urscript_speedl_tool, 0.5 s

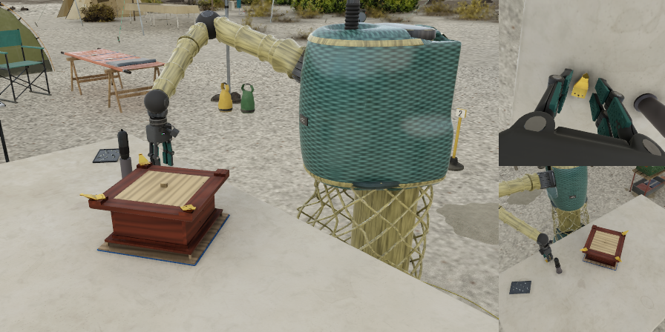R -334 623 1604, 0 100 0, -70 0 -72, 42. Base. Camera 661, 0 37 93, 100 1 0

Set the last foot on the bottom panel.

speedl(in_tool([-0.002, 0.000, 0.036, 0.00, 0.00, 0.00]), a=5)
rq_move(172)
set_base([0.000, 0.000, 0.000])
